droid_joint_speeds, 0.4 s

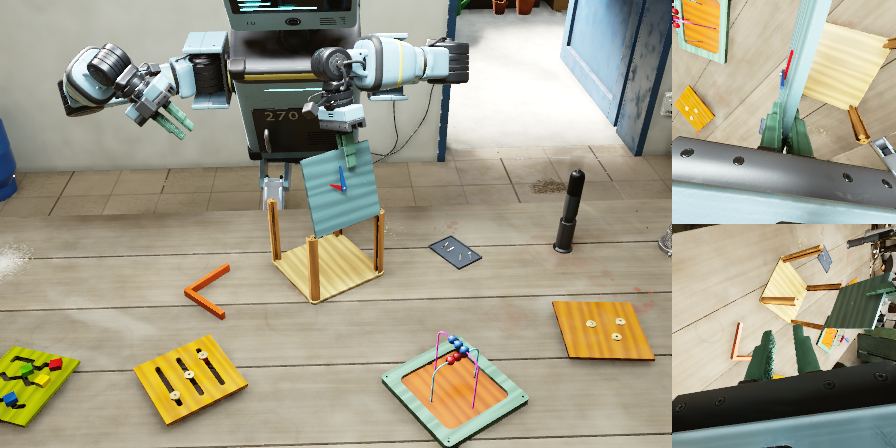R joints 119 66 -57 107 -53 86 -124, 457 -247 344, 7 68 -73, 8 72 68, 22. L joints 144 23 -90 89 92 -101 8, 564 121 312, 28 16 -95, -79 -53 -32, 7. Torso joints 351. Base. Camera 1861 81 1049, -82 1 -57, 2 100 -2

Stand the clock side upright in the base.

[0.00, 0.00, 0.00, 0.00, 0.00, 0.00, 0.00, 0.80, -0.01, -0.06, -0.01, -0.08, 0.01, -0.03, -0.03, 1.00, 0.000, 0.000, 0.000, 0.000]
